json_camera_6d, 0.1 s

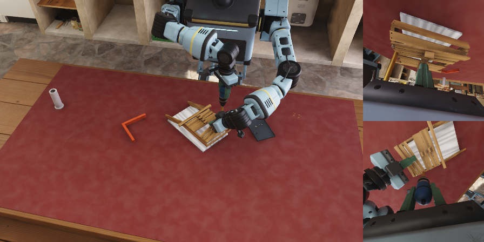R 186 -125 1444, 2 67 74, -45 -66 60, 36. L 140 11 1510, -47 9 88, -73 52 -44, 0. Base. Camera 1241, -3 -67 -74
{"right": {"position": [0.186, -0.125, 1.444], "rotation": [-0.892, 0.348, -0.288, -0.451, -0.657, 0.604], "gripper": 0.036}, "left": {"position": [0.140, 0.011, 1.510], "rotation": [0.498, 0.848, 0.178, -0.729, 0.522, -0.443], "gripper": 0.000}, "base": [0.000, 0.000, 0.000]}

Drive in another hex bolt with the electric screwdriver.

{"right": {"position": [0.185, -0.122, 1.446], "rotation": [-0.891, 0.352, -0.285, -0.452, -0.649, 0.611], "gripper": 0.026}, "left": {"position": [0.138, 0.013, 1.514], "rotation": [0.500, 0.848, 0.177, -0.729, 0.523, -0.441], "gripper": 0.000}, "base": [0.000, 0.000, 0.000]}
